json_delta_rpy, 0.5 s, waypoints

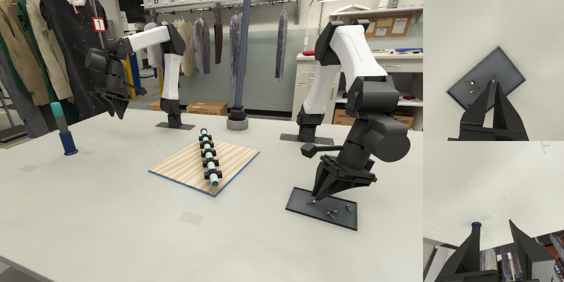R 312 -402 127, 40 -12 -91, 31 95 0, 61. L 467 327 31, 14 -24 -96, -86 -50 0, 13. Camera 971 268 381, -84 -35 -41, -37 93 -4

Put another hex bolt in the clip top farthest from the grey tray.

{"right": {"position": {"x": 0.1, "y": 0.0, "z": -0.1}, "rotation": {"roll": -0.1, "pitch": 0.0, "yaw": 0.0}}, "left": {"position": {"x": 0.5, "y": -0.2, "z": -12.6}, "rotation": {"roll": -0.2, "pitch": -0.2, "yaw": -3.1}}}
